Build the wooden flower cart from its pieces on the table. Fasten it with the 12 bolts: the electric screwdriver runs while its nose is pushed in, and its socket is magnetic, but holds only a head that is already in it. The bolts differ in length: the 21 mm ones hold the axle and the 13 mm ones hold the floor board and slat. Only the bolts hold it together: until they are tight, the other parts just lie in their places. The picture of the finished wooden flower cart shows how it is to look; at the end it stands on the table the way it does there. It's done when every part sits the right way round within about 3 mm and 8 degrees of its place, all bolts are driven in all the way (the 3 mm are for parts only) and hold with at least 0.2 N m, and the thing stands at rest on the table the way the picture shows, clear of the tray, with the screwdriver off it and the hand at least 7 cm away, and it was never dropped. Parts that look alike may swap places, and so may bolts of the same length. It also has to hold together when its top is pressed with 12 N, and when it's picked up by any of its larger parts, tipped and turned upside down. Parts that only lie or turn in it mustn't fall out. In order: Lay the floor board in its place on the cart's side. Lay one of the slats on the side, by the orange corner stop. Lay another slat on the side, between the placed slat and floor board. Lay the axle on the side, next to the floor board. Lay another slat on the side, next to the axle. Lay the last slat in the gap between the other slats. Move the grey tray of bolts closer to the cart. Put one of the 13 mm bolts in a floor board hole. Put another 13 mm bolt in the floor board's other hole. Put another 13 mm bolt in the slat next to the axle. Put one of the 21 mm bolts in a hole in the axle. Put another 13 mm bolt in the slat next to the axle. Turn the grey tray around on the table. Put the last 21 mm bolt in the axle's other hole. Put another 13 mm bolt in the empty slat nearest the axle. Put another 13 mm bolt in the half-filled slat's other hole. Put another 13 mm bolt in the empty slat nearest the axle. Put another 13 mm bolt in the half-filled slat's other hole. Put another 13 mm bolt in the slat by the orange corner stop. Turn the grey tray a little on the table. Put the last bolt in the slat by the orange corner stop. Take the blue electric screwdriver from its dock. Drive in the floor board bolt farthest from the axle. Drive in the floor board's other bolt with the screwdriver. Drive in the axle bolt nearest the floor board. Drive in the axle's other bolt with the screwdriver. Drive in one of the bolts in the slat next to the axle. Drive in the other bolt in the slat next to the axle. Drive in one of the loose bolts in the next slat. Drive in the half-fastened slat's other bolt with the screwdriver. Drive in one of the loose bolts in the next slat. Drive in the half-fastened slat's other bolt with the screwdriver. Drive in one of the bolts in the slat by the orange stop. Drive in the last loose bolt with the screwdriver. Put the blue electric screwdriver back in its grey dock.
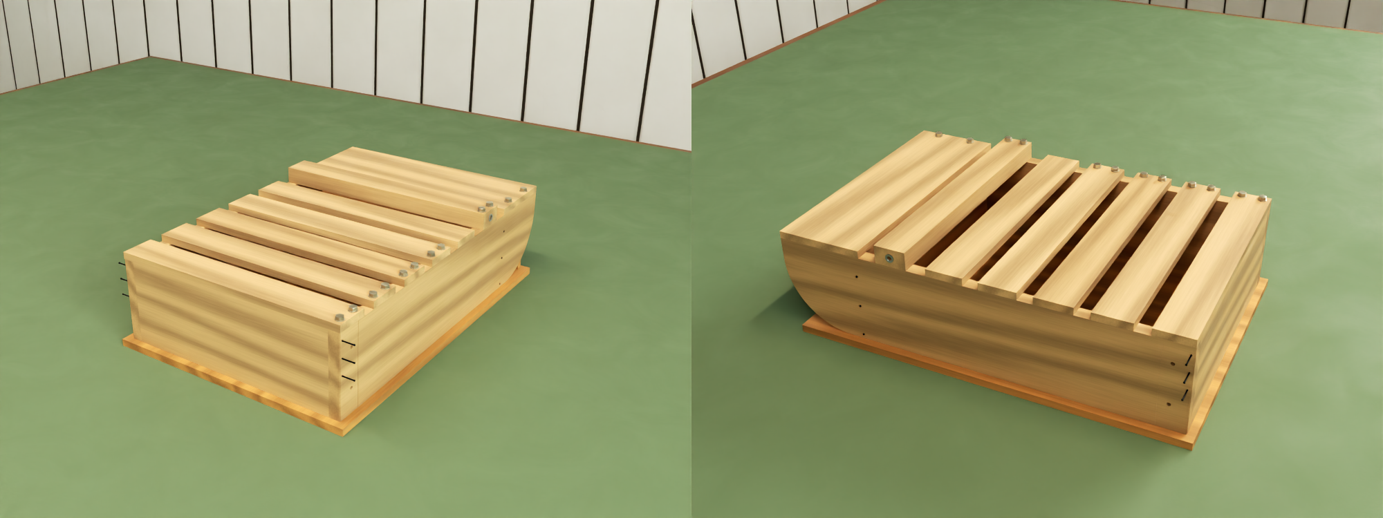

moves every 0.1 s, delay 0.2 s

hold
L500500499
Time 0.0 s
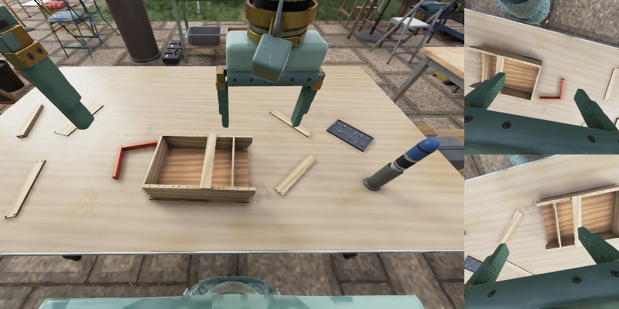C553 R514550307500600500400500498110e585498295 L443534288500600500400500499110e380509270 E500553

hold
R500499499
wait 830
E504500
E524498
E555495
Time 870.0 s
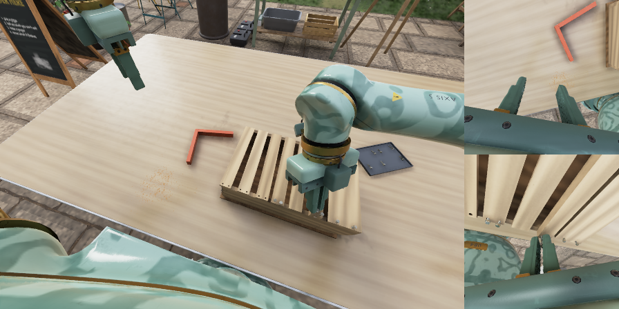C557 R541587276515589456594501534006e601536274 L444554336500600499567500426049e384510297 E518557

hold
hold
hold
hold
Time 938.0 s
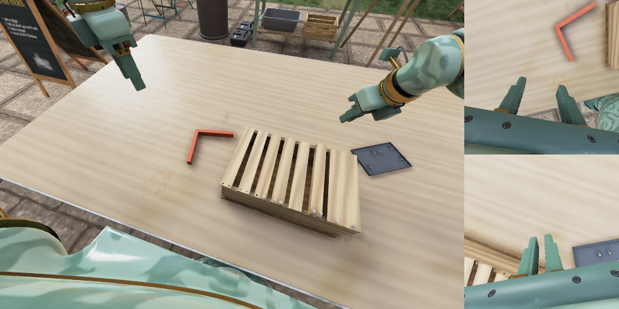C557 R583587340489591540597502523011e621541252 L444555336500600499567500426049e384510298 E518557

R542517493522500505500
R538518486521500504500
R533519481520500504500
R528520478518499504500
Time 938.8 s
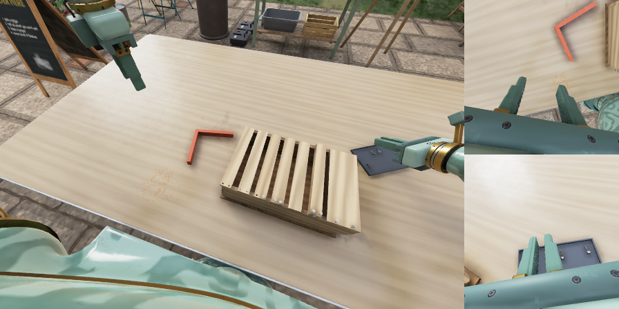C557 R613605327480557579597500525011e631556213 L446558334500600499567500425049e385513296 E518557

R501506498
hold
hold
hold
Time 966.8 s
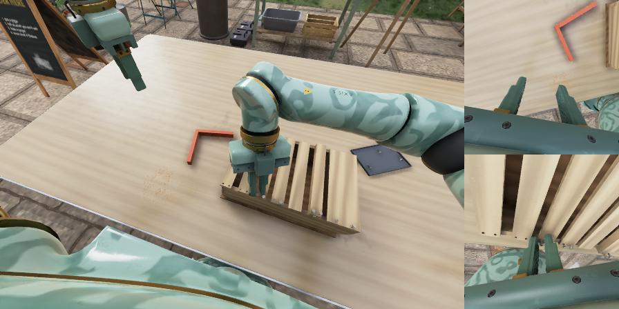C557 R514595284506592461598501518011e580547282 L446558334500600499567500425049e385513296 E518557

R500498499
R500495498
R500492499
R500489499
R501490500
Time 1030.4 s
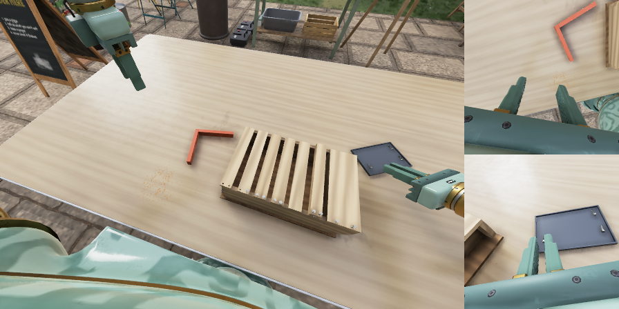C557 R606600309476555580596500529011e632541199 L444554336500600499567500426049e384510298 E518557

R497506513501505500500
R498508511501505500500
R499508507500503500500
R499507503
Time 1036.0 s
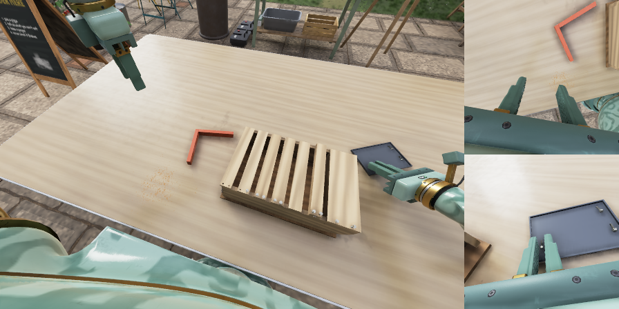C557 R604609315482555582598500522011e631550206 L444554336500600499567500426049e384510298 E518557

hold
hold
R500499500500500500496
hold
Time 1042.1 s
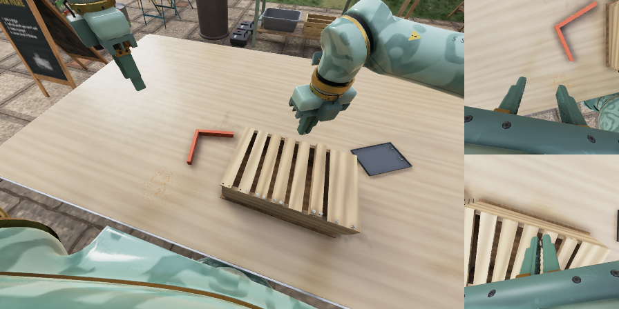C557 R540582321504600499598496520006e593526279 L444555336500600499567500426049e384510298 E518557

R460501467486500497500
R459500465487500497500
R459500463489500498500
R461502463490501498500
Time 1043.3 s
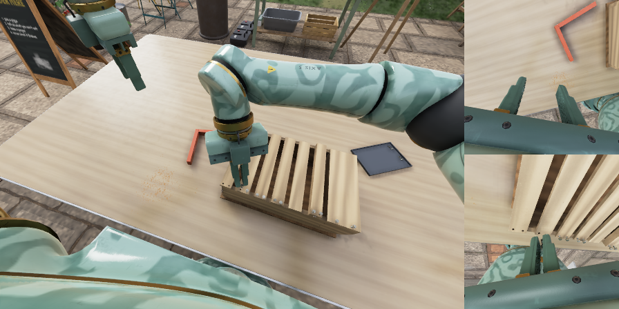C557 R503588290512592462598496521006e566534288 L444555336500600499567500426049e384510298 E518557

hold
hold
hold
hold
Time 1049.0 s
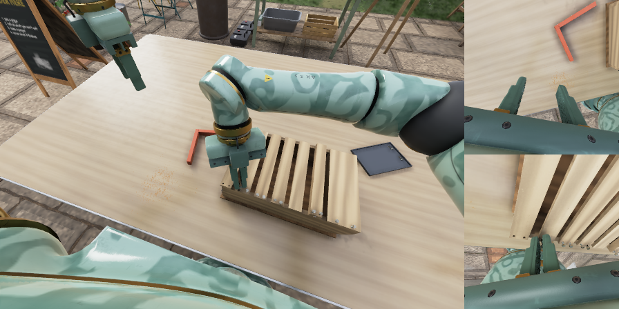C557 R504594288512592462598496520006e567539286 L446558334500600499567500425049e385513296 E518557

R501500499
hold
R501501499
hold
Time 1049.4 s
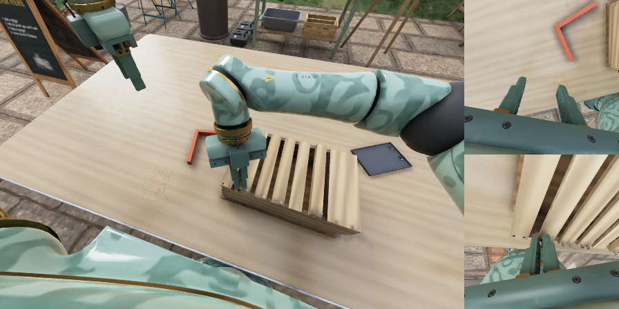C557 R503591290512592462598496520006e566536288 L444555336500600499567500426049e384510298 E518557

R500501500
R499501500
R499501499
hold
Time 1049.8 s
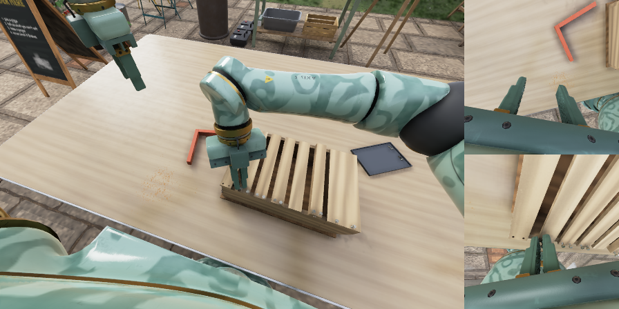C557 R503592290512592462598496520006e565536288 L444555336500600499567500426049e384510298 E518557

hold
hold
hold
hold
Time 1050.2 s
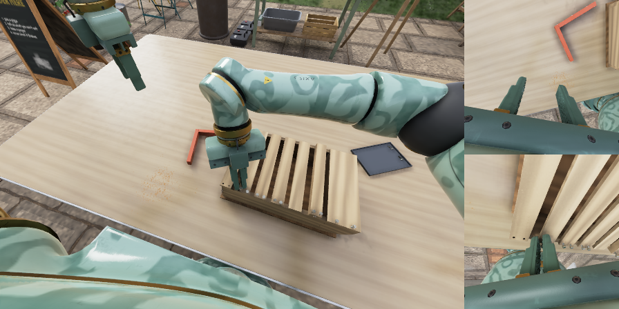C557 R503592290512592462598496521006e565536288 L444555336500600499567500426049e384510298 E518557

hold
hold
hold
hold
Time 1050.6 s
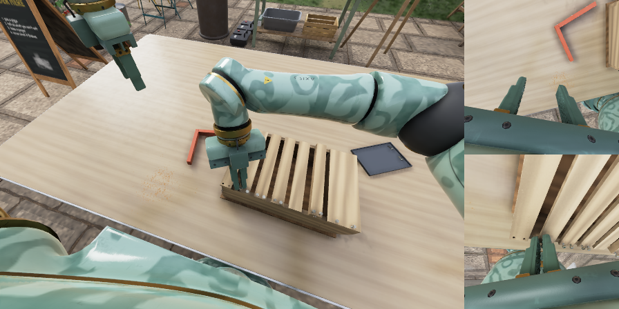C557 R503592290512592462598496521006e566536288 L444555336500600499567500426049e384510298 E518557

hold
hold
hold
hold
hold
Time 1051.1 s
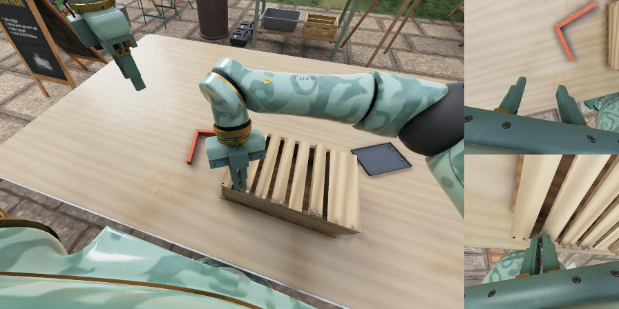C557 R503592290512592462598496521006e566536288 L444555336500600499567500426049e384510298 E518557

hold
hold
hold
hold
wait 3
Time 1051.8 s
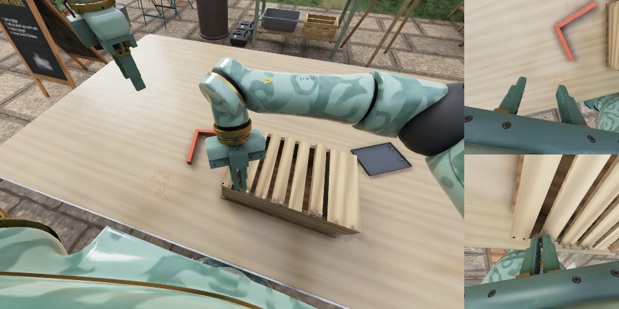C557 R503592290512592462598496520006e566536288 L444555336500600499567500426049e384510298 E518557

hold
hold
hold
hold
hold
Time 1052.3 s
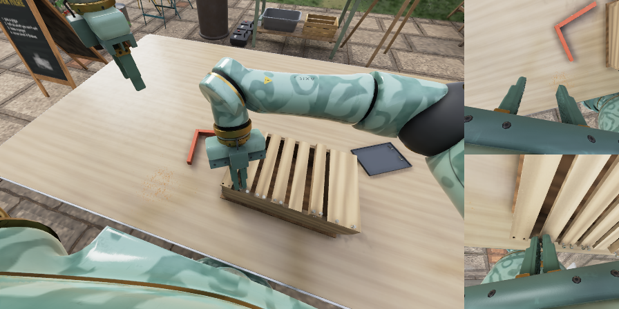C557 R503592290512592462598496520006e566536288 L444555336500600499567500426049e384510298 E518557

hold
hold
hold
hold
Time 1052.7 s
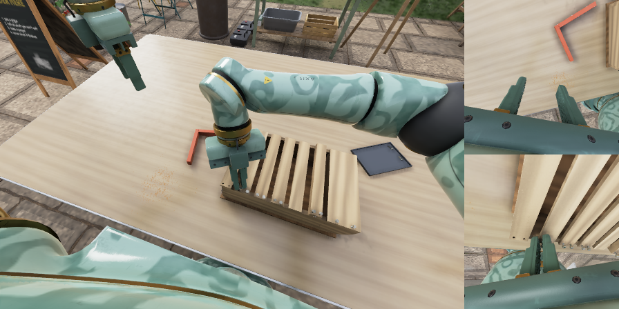C557 R503592290512592462598496520006e566536288 L444555336500600499567500426049e384510298 E518557

hold
hold
hold
hold
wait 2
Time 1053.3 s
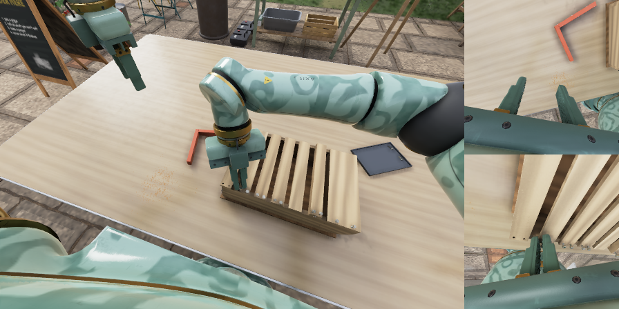C557 R503592290512592462598496520006e566536288 L444555336500600499567500426049e384510298 E518557

hold
hold
hold
hold
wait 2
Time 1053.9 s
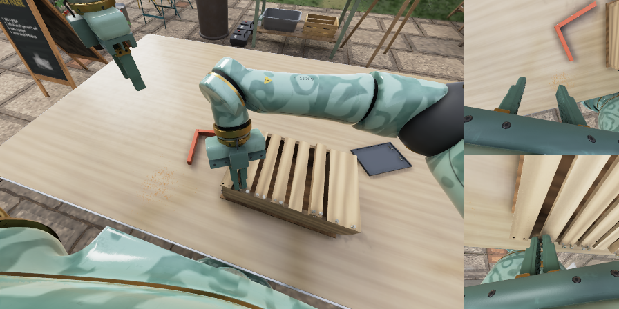C557 R503592290512592462598496520006e566536288 L444555336500600499567500426049e384510298 E518557

hold
hold
hold
hold
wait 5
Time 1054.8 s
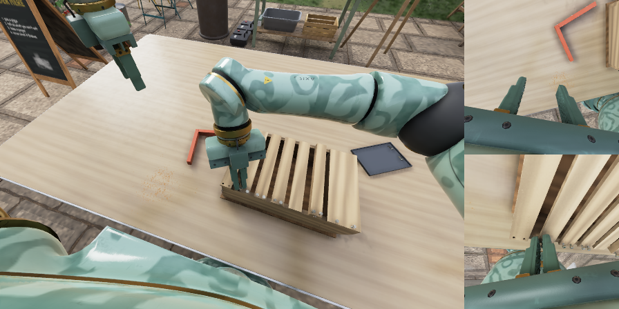C557 R503592290512592462598496520006e566536288 L444555336500600499567500426049e384510298 E518557

hold
hold
hold
hold
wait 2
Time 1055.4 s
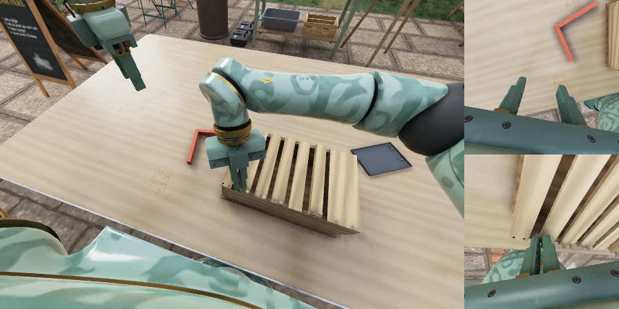C557 R503592290512592462598496520006e566536288 L444555336500600499567500426049e384510298 E518557

hold
hold
hold
hold
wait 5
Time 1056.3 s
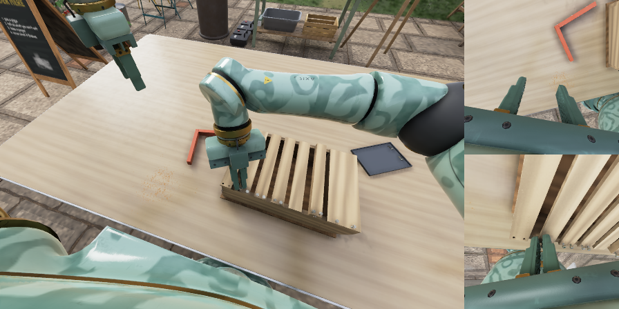C557 R503592290512592462598496520006e566536288 L444555336500600499567500426049e384510298 E518557

hold
hold
hold
hold
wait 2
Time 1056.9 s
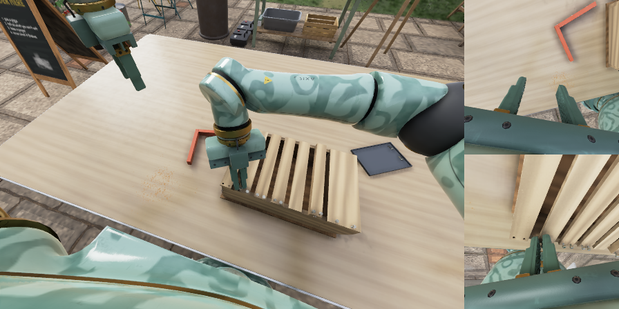C557 R503592290512592462598496520006e566536288 L444555336500600499567500426049e384510298 E518557

hold
hold
hold
hold
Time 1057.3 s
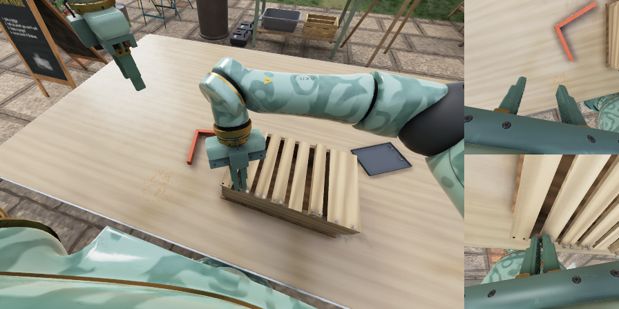C557 R503592290512592462598496520006e566536288 L444555336500600499567500426049e384510298 E518557

hold
hold
hold
hold
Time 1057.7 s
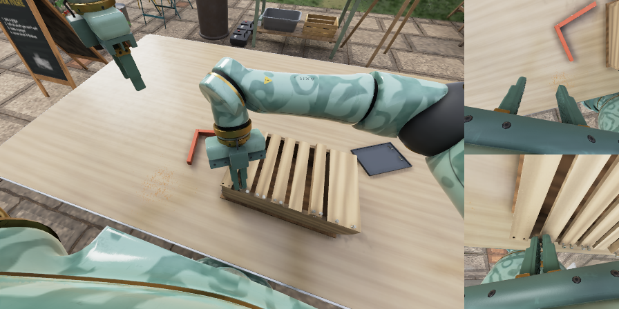C557 R503592290512592462598496520006e566536288 L444555336500600499567500426049e384510298 E518557

hold
hold
hold
hold
hold
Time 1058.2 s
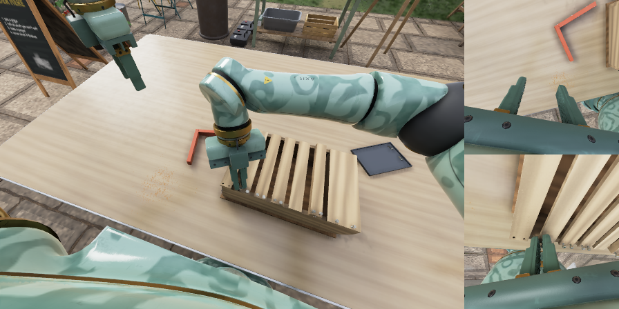C557 R503592290512592462598496520006e566536288 L444555336500600499567500426049e384510298 E518557

hold
hold
hold
hold
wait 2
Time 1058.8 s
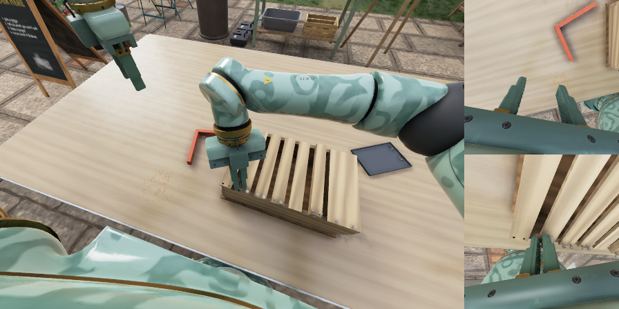C557 R503592290512592462598496520006e566536288 L444555336500600499567500426049e384510298 E518557

hold
hold
hold
hold
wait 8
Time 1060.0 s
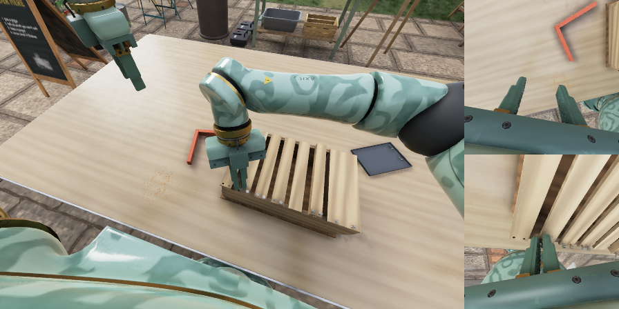C557 R503592290512592462598496520006e566536288 L444555336500600499567500426049e384510298 E518557

hold
hold
hold
hold
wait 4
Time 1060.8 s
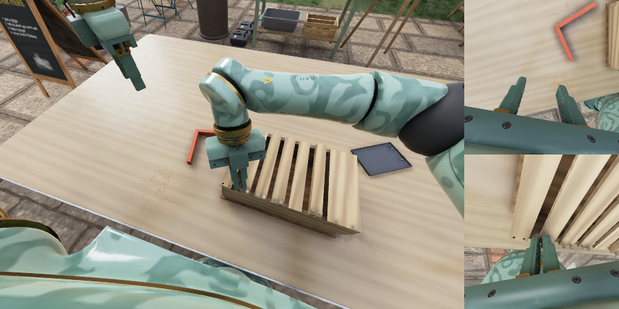C557 R503592290512592462598496520006e566536288 L444555336500600499567500426049e384510298 E518557

hold
R500500499500500500505
hold
hold
hold
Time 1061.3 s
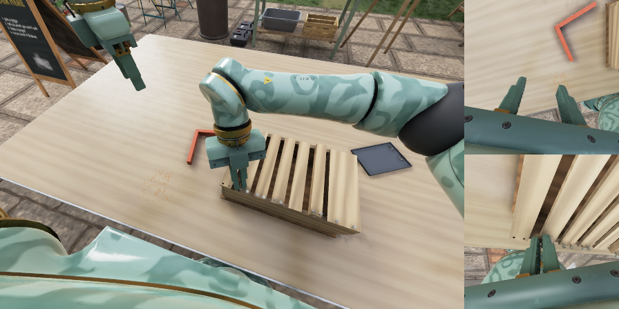C557 R503592290512592462598496521011e566536288 L444555336500600499567500426049e384510298 E518557

hold
R500498500
R500496500
R500493500
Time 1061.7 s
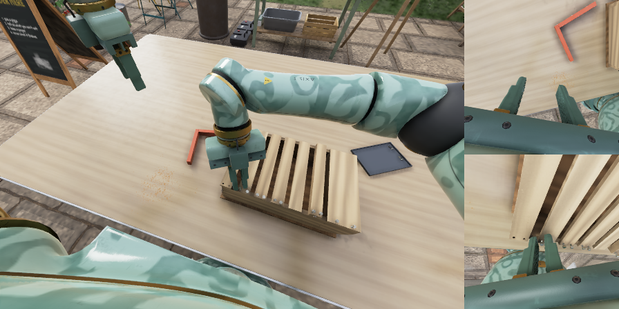C557 R503592290512592462598496520011e566536288 L444555336500600499567500426049e384510298 E518557

R500490499
R501489500
R503491501501500500500
R510490503503500501500
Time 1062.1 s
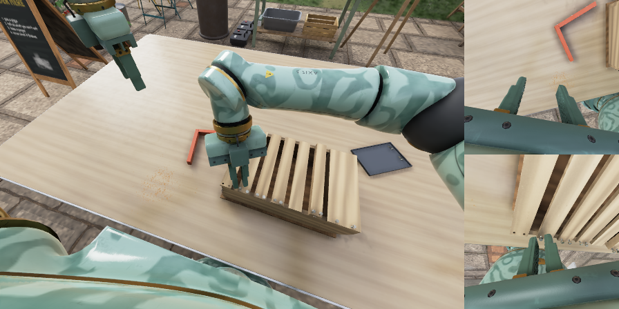C557 R503588290512592462598496521011e566534288 L444555336500600499567500426049e384510298 E518557

R519488506505499502500
R530487510509499503500
R538487513512499505500e544492487
R545489516514498506500
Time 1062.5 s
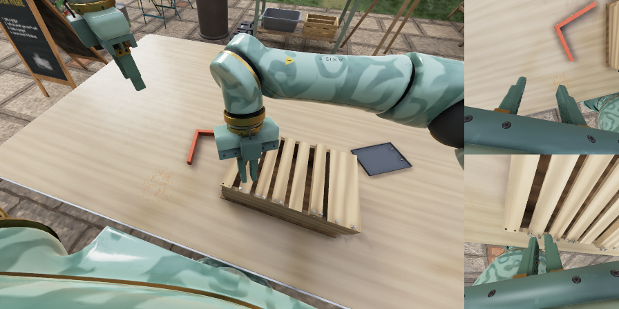C557 R511584293509595470598497521011e575530286 L444555336500600499567500426049e384510298 E518557

R549492518514498505500
R550494518515498505500
R549496516515499505500
R551498516515499505500
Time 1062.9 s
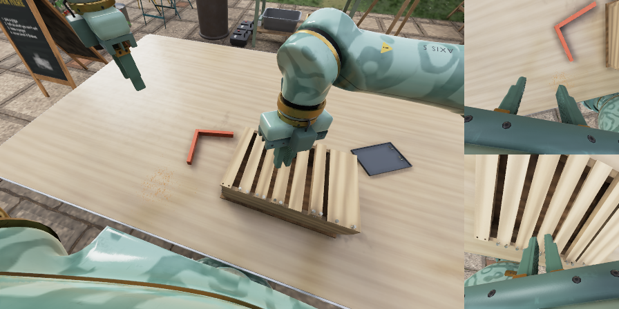C557 R531580300501600491597501523011e597527276 L444554336500600499567499426049e384510297 E518557

R554499517515498505500
R554501518516498505500
R552503517516498504500
R550504516515499504500
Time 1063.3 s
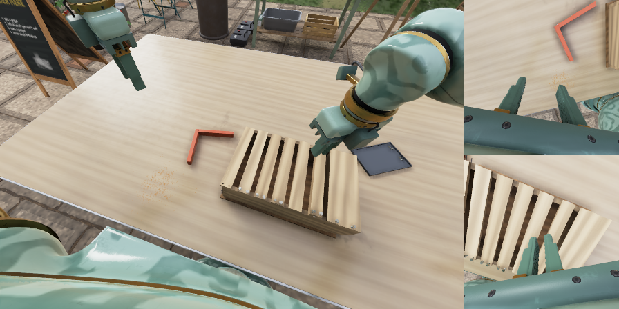C557 R554579308493599514596503526011e617530258 L444554336500600499567499426049e384510297 E518557

R549504516515499505500
R549507517516499505500
R549511517516498504500
R549513518515499504500
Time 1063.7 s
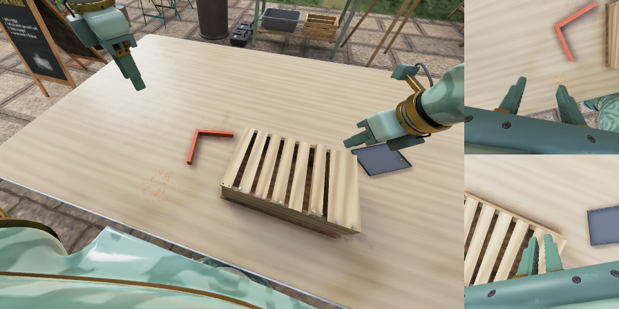C557 R575582315485592536596504529011e628536238 L444554336500600499567500426049e384510297 E518557

R550513519516499504500
R549514518516499504500
R548514515515499504500
R547516514515499505500
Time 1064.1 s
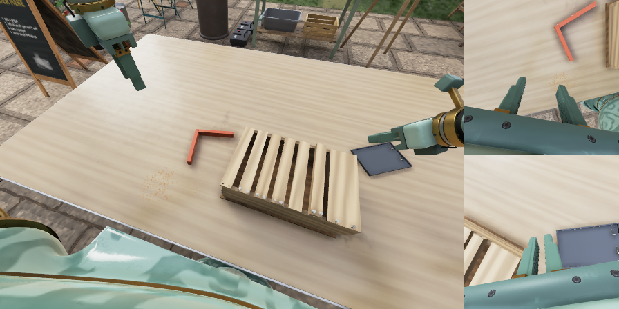C557 R597588323479581555595503532011e631542224 L444554336500600499567500426049e384510298 E518557

R547518515516499505500
R546520515515499504500
R542522514514500503500
R534522511511500503500
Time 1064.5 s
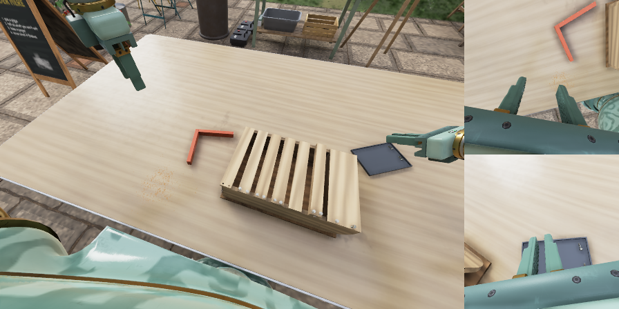C557 R618598327473566570594501535011e632551217 L446558334500600499567500425049e385513296 E518557

R526519507508500502500
R516514504506500501500
R507511502
R502506501501501501500
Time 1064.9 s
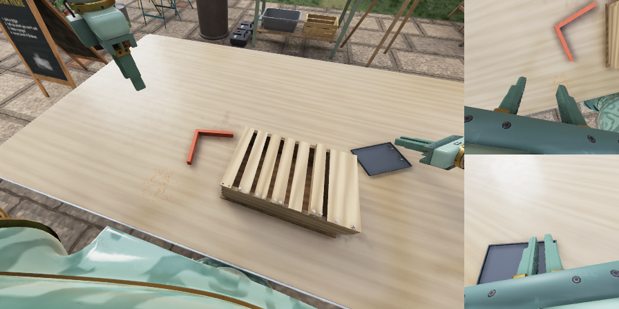C557 R629603333471556578593500536011e629555221 L444554336500600499567500426049e384510298 E518557

R500502500
hold
hold
hold
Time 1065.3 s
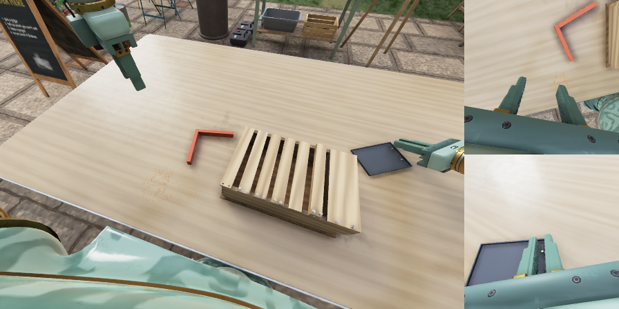C557 R629605333471555578594500535011e629557221 L444554336500600499567500426049e384510298 E518557

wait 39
R500500499500501500500
R500502499500503500500
R499505500500506499500
R498507500500508499500
R498506499500507500500
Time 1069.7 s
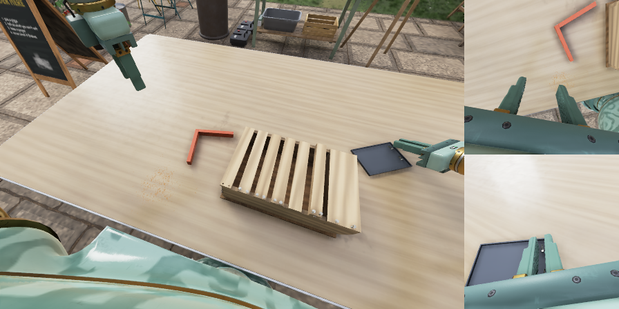C557 R629606333473555579595500532011e629556221 L444554336500600499567500426049e384510298 E518557

R499506499500505500500
R499504499
hold
R499501499
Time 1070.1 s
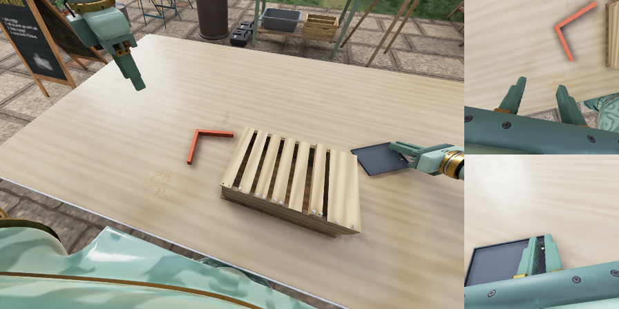C557 R629609333481555581597499523011e629556220 L444554336500600499567500426049e384510298 E518557

R498500499
R497500498
R498500498
R498500499
